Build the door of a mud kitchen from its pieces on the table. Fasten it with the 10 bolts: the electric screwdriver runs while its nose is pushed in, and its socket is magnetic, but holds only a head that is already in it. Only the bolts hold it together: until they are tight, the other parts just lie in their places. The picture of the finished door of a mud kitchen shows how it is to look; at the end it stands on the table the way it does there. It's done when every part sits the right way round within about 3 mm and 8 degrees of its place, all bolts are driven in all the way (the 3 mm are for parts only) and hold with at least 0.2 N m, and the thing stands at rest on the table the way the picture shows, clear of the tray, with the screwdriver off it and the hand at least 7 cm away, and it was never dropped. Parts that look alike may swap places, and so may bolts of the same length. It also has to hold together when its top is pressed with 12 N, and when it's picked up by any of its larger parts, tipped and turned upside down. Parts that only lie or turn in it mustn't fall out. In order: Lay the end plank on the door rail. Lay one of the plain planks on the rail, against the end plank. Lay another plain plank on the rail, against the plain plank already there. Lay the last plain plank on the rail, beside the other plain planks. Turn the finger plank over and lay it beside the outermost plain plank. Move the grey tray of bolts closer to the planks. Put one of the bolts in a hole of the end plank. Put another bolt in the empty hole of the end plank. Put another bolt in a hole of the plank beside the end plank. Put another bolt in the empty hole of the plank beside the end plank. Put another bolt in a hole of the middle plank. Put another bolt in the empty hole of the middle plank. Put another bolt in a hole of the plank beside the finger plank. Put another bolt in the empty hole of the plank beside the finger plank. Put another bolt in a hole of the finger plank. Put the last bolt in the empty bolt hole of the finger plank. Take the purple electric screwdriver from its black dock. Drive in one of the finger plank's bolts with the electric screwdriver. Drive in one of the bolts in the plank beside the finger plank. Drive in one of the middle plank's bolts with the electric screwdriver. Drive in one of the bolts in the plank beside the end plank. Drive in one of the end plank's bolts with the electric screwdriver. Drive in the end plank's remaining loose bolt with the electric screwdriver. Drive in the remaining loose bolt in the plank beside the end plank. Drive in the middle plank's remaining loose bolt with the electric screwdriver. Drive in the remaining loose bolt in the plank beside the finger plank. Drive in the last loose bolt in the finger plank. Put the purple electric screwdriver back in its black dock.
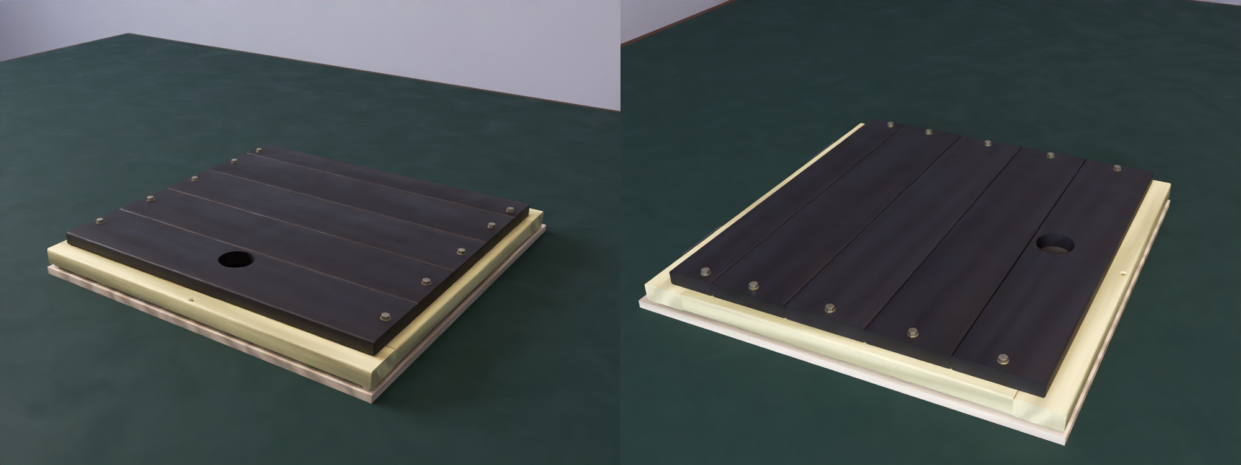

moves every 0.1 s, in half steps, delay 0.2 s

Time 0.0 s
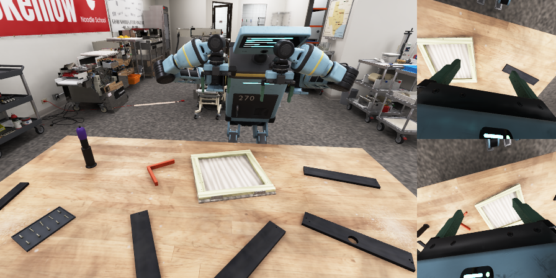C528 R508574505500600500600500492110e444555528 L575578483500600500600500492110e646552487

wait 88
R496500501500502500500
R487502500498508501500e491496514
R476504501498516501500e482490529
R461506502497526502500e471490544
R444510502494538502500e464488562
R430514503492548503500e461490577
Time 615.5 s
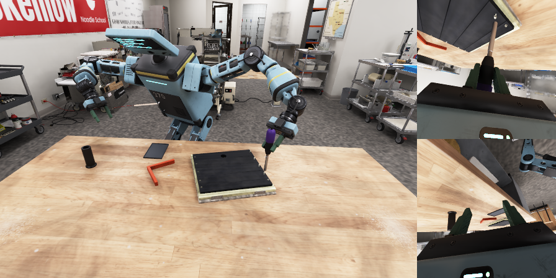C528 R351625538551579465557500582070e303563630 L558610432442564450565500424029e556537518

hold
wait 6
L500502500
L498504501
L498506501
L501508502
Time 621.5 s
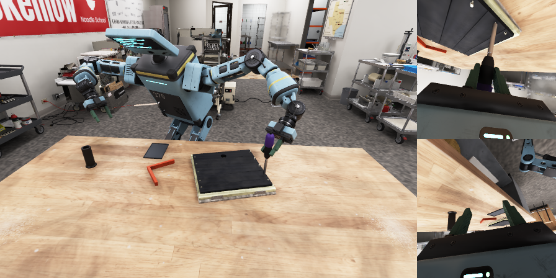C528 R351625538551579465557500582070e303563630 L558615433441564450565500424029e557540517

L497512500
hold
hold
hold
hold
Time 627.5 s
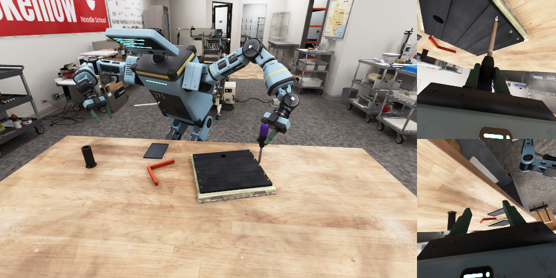C528 R351625538551579465557500582070e303563630 L555611447440563450565501424029e555529526

L501508502
L500508500
L500498500
hold
hold
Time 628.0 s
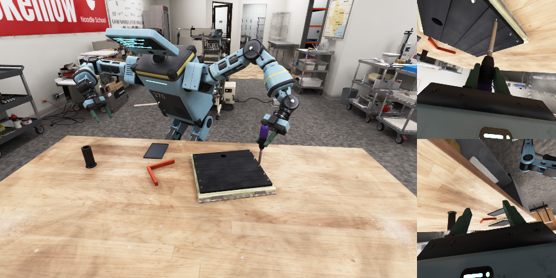C528 R351625538551579465557500582070e303563630 L555613447440563450565501424029e556530526

hold
hold
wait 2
L501498502
hold
L503498500
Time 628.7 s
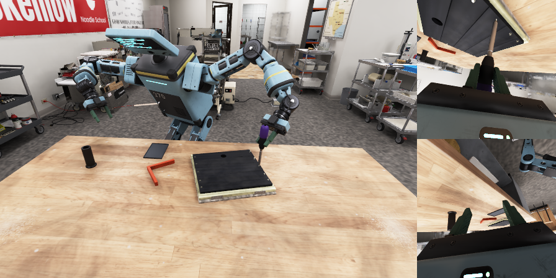C528 R351625538551579465557500582070e303563630 L555613447440563450565501424029e556530526

L503500500
L501504502
L500506500
L500498500
hold
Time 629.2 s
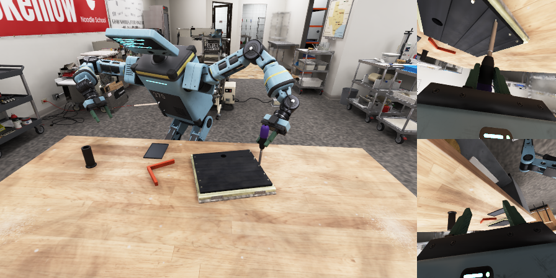C528 R351625538551579465557500582070e303563630 L556613448440562450565501424029e556530526

hold
hold
hold
hold
hold
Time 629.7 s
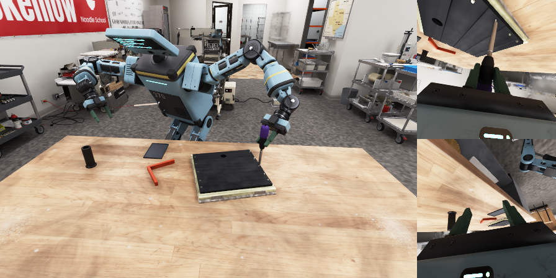C528 R351625538551579465557500582070e303563630 L556613448440563450565501424029e556530526

L500502500
L501506502
L501510502
L500512500
L500510500
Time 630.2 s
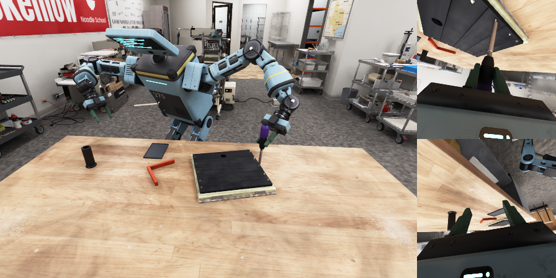C528 R351625538551579465557500582070e303563630 L556613448440562450565501424029e556530526

L500510500
L500510500
L500512500
hold
hold
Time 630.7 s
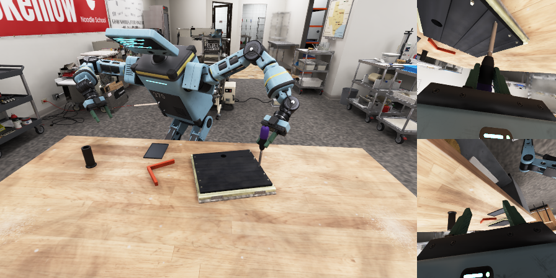C528 R351625538551579465557500582070e303563630 L556614448440562450565501424029e556531526

L500510500
hold
L500510500502500499500
L500512500
hold
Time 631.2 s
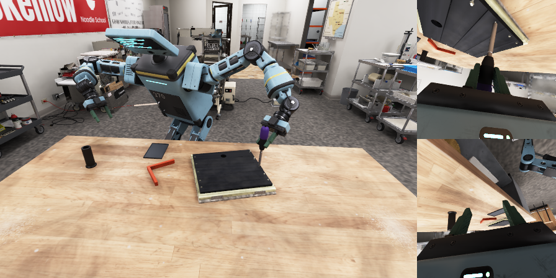C528 R351625538551579465557500582070e303563630 L556615448440562450565501424029e556531526

hold
L500510500
L500512500
hold
hold
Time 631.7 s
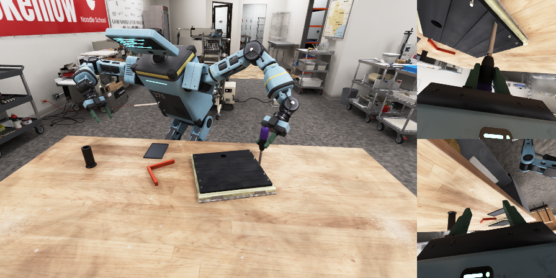C528 R351625538551579465557500582070e303563630 L556615448440562450565501424029e556532525

hold
hold
hold
hold
L500510500
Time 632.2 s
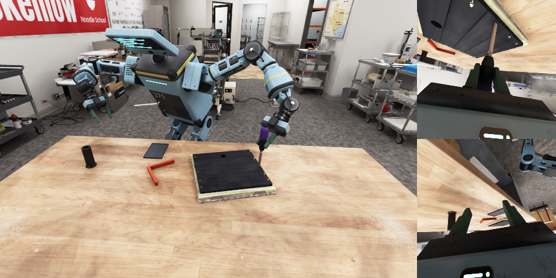C528 R351625538551579465557500582070e303563630 L556615448440562450565501424029e556532525

L500512500
L500512500
hold
hold
hold
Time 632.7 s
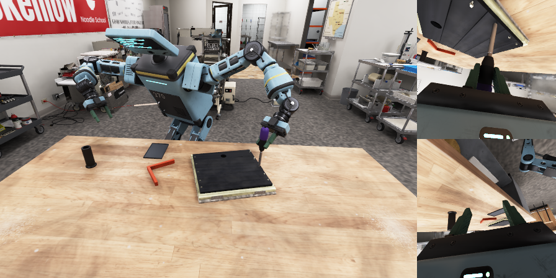C528 R351625538551579465557500582070e303563630 L556616448440562450565501424029e557532525

hold
hold
Le493498488
L500510500
L500512500
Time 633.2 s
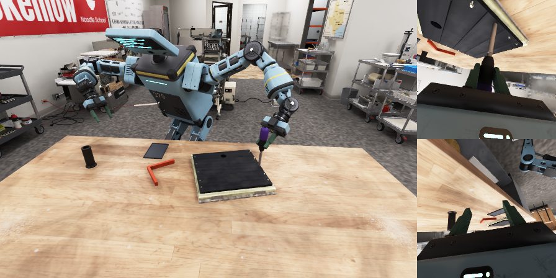C528 R351625538551579465557500582070e303563630 L556616448440562450565501424029e557532525

hold
L500512500
hold
hold
hold
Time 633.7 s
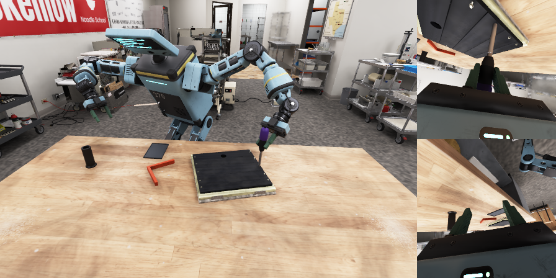C528 R351625538551579465557500582070e303563630 L556616448440562450565501424029e556531524

L500512500
hold
hold
hold
hold
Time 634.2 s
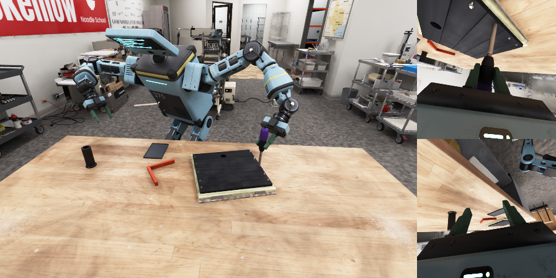C528 R350625538551579465557500582070e303563630 L556616448440562450565501424029e556532524

L500512500
hold
hold
hold
hold
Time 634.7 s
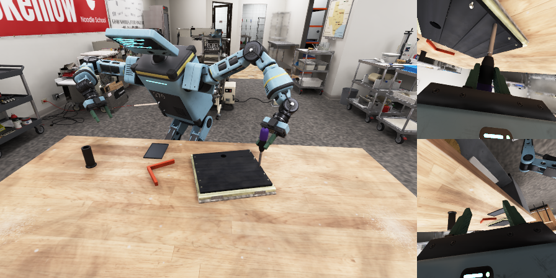C528 R350625538551579465557500582070e303563630 L556616448440562449565501424029e556532524

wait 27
L500510500
L500508500
L500504500
L500498500
L500492500
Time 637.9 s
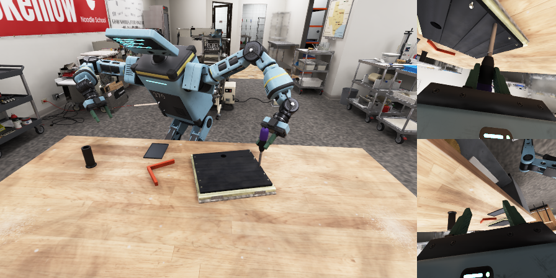C528 R351625538551579465557500582070e303563630 L556616448440562450565501424029e556532524

L501486502
L500478503
L500472507
L496476515
L495480526
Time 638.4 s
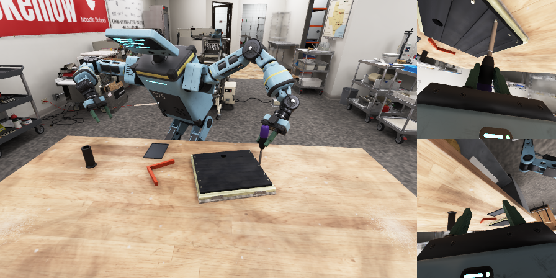C528 R351625538551579465557500582070e303563630 L556613448441563450565501424029e555529525

L493486538
L491492544
L491498544
L492502539499500498500
L494504529
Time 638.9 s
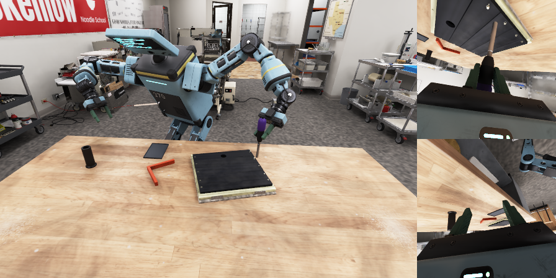C528 R351625538551579465557500582070e303563630 L554609457441563450565501424029e553523531

L495504516
L498504507
hold
hold
hold
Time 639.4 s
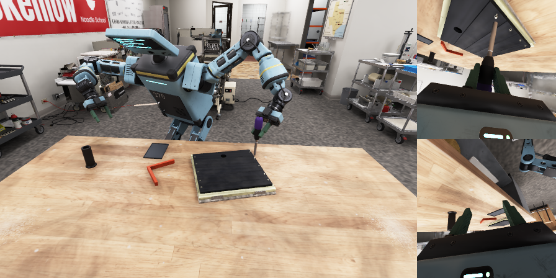C528 R351625538551579465557500582070e303563630 L553610462441563450565500424029e552521535

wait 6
L501502502
L501506502
L501508502
L500508500
L500508500
L501510502
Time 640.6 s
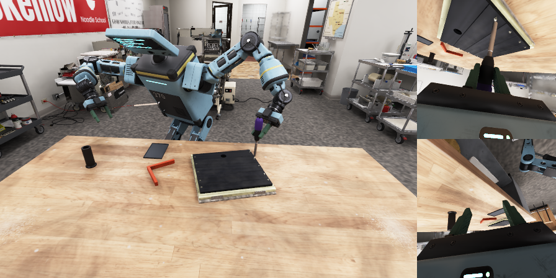C528 R351625538551579465557500582070e303563630 L553611462441563450565500424029e553522535

L500510503
L498508501
L500498500
L500498500
hold
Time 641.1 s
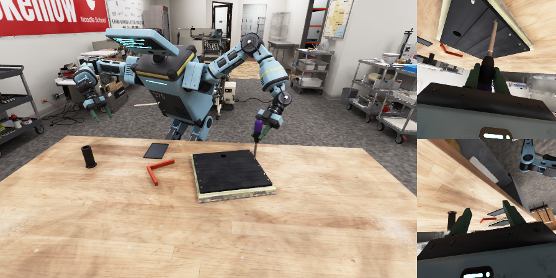C528 R351625538551579465557500582070e303563630 L553613462441563449565500424029e554524535

hold
hold
hold
hold
hold
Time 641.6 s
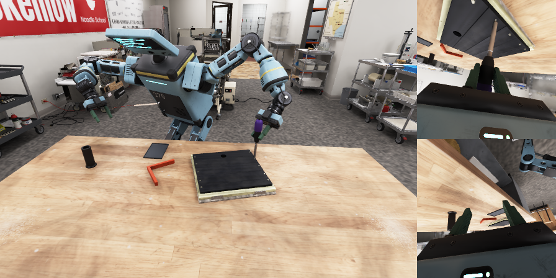C528 R351625538551579465557500582070e303563630 L553613462441563450565500424029e554523534

L500496503
L500498503
L501502502
L500504500
L500506500
L500500500
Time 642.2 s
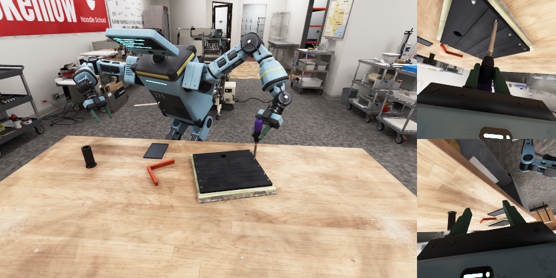C528 R351625538551579465557500582070e303563630 L553613463441563449565500424029e554523535

L500498500
hold
hold
hold
hold
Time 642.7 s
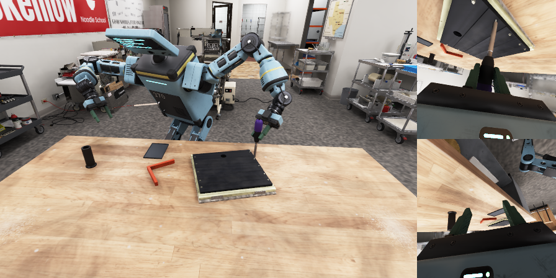C528 R351625538551579465557500582070e303563630 L553613463441563450565500424029e554523535

hold
L500502500
L500506500
L500508500
L500508500
L500508500
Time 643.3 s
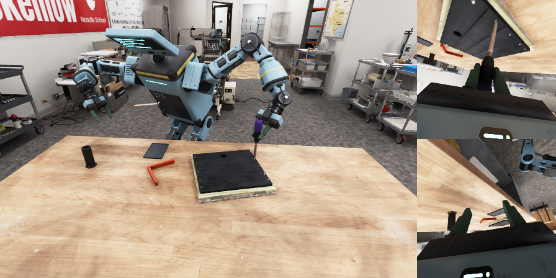C528 R351625538551579465557500582070e303563630 L553613463441563449565500424029e554523535

L500508500
L498508501
L498510501
hold
L500508500
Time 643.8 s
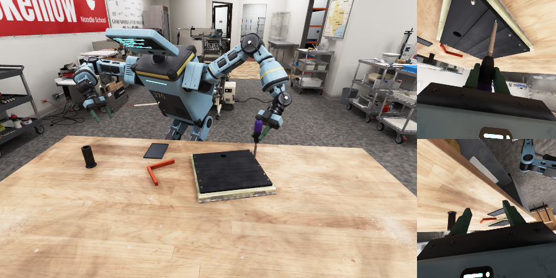C528 R351625538551579465557500582070e303563630 L553614463441563449565500424029e554524535

L500508500
L500510500
hold
hold
hold
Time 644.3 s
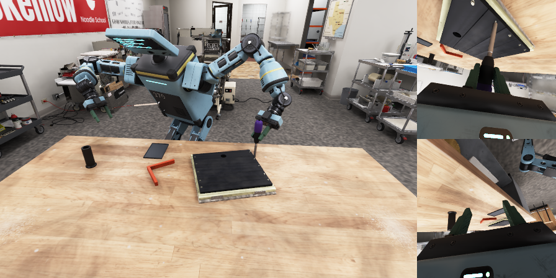C528 R351625538551579465557500582070e303563630 L553614463441563449565499424029e554524534

L500510500
hold
L498510501
hold
hold
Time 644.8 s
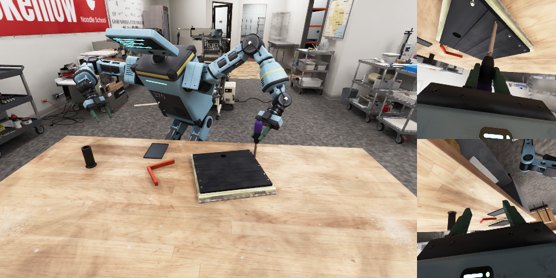C528 R351625538551579465557500582070e303563630 L553615463441563449565500424029e555525534

L500508500
hold
Le492498483
hold
L500510500
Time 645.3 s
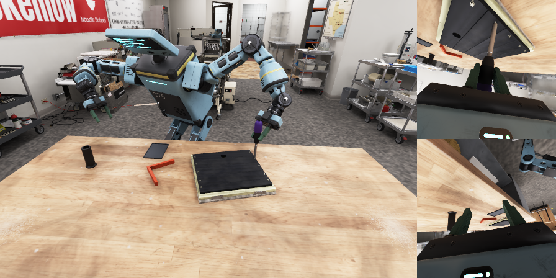C528 R351625538551579465557500582070e303563630 L553615463441563449565499424029e555525534

hold
hold
hold
L498508501
hold
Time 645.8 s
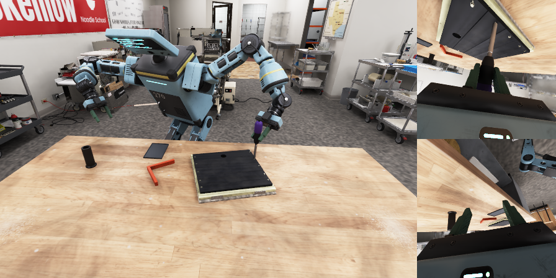C528 R351625538551579465557500582070e303563630 L553615463441563449565500424029e554524533

hold
L500508500
hold
hold
L500510500
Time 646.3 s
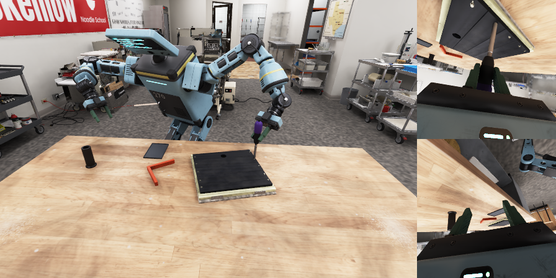C528 R351625538551579465557500582070e303563630 L553615463441563449565499424029e554524533

hold
hold
L498510501
hold
hold
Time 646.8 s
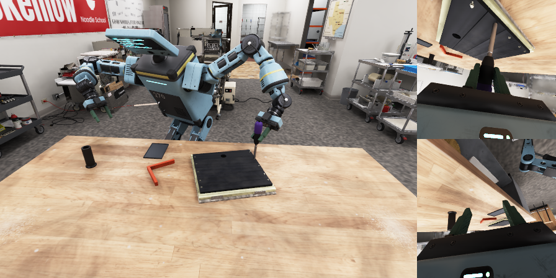C528 R351625538551579465557500582070e303563630 L553616463441563449565500424029e554525532

L500510500
hold
hold
hold
hold
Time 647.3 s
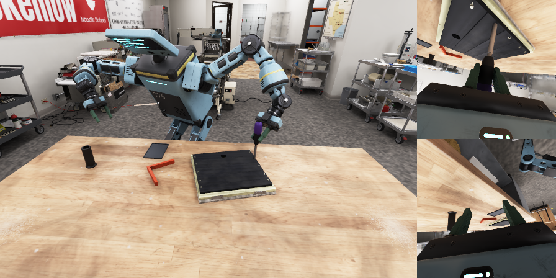C528 R351625538551579465557500582070e303563630 L553616463441563449565499424029e554525532

L500510500
hold
hold
hold
Le496498488
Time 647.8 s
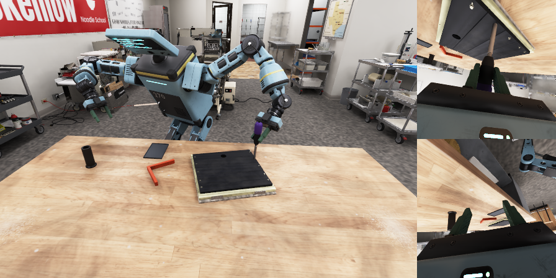C528 R351625538551579465557500582070e303563630 L553616463441563449565500424029e554525532

L498508501
L498510501
hold
hold
hold
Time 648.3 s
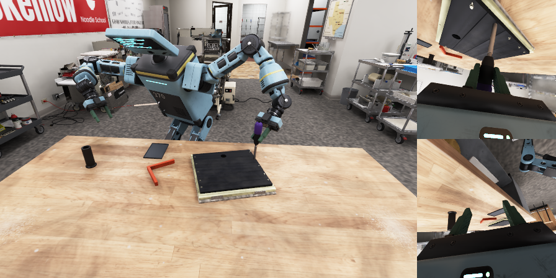C528 R351625538551579465557500582070e303563630 L553616463441563449565499424029e554524531

hold
hold
hold
L500510500
hold
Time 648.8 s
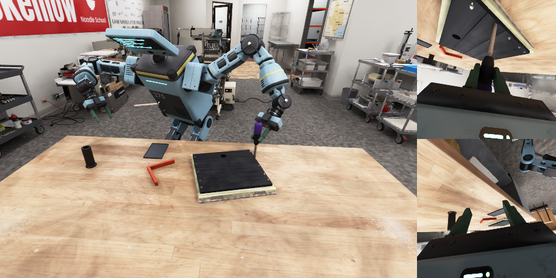C528 R351625538551579465557500582070e303563630 L553616463441563449565499424029e554524531

L498508501
L498504501
L500500500
L500494500
L498488501
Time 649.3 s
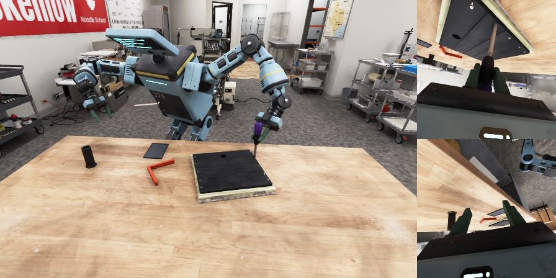C528 R351625538551579465557500582070e303563630 L553616463441563449565499424029e553524531

L500482503
L499472506
L500474510
L497478520
L494484532501500502500
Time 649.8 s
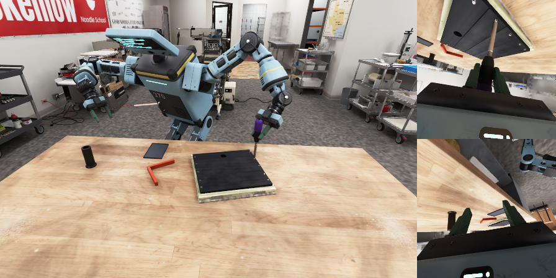C528 R351625538551579465557500582070e303563630 L553612463441563450565500424029e551521532

L493490540
L492496546
L493500543
L494502535
L496504521
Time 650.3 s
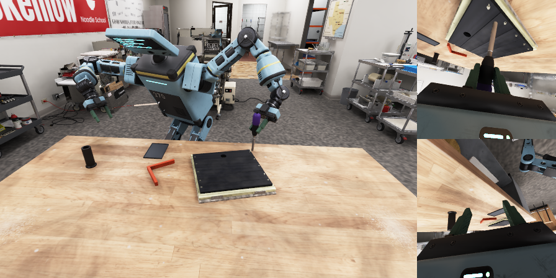C528 R351625538551579465557500582070e303563630 L552609472441563450565501424029e549517538

L499504508
hold
L501500502
hold
hold
